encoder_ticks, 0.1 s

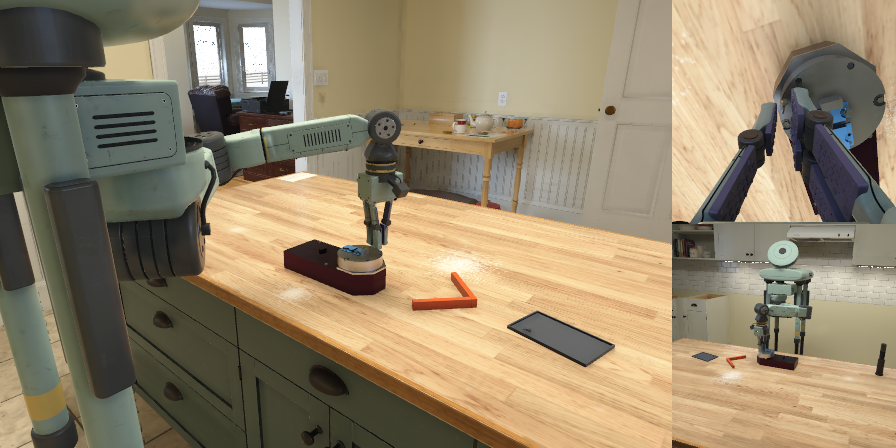R joints -55 93 82 93 87 98 68, 763 78 865, 0 0 -100, -96 28 0, 12. Torso joints 621. Base. Camera 0 -513 1222, 69 65 -32, 69 -73 -1
1427,3103,2984,3104,3037,3159,2819,12,621,0,0,2048

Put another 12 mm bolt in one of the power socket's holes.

1424,3110,2991,3109,3029,3153,2532,12,621,0,0,2048
